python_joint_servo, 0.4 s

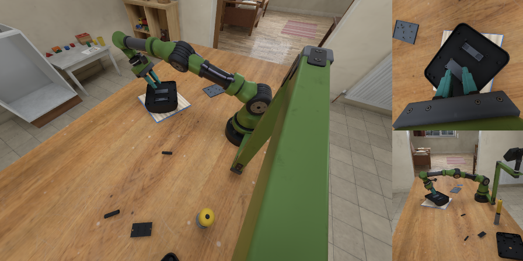R joints -14 66 -33 35 -109 -139 -129, 505 8 116, -43 -16 -89, 3 98 -19, 25. Camera 16 436 537, 29 -51 -81, -87 -49 0
arm.servo_j([-0.237, 1.153, -0.575, 0.615, -1.898, -2.422, -2.249])
arm.gripper.move(0.025)

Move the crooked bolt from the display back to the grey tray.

arm.servo_j([-0.271, 1.222, -0.632, 0.548, -1.988, -2.330, -2.393])
